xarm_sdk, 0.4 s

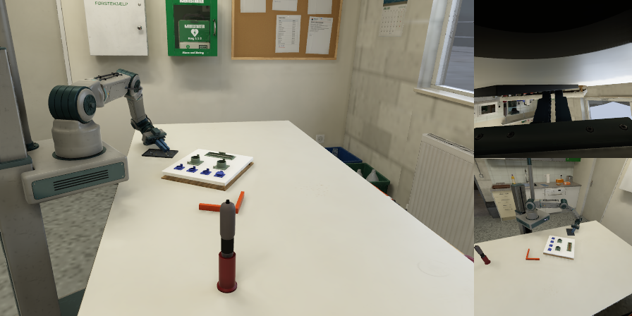R 523 276 17, 16 -89 -44, 99 17 0, 6. Base. Camera -253 -1186 569, 60 72 -34, 77 -64 2
arm.set_servo_cartesian([523.1, 276.0, 17.3, 179.6, 64.1, 99.6])
arm.set_gripper_position(47)
base.move(0.0, 0.0, 0.0)

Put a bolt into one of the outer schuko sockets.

arm.set_servo_cartesian([522.3, 272.4, 28.7, 179.6, 63.4, 98.6])
arm.set_gripper_position(1)
